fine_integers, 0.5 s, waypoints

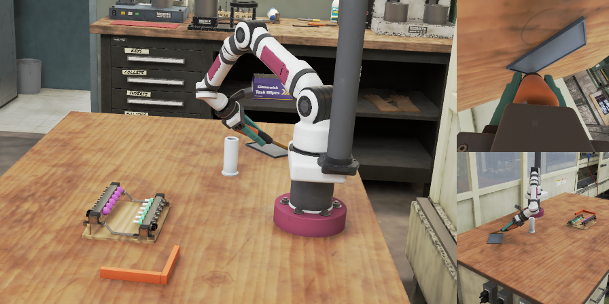R 120 -482 57, -68 -36 -64, 9 -90 42, 32. Camera 150 1472 652, 3 -95 -31, -100 -5 5
12039,-48180,5714,25095,-1100,-10087,3209

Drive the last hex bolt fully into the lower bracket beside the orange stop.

11941,-48159,5530,27777,5392,-12390,0
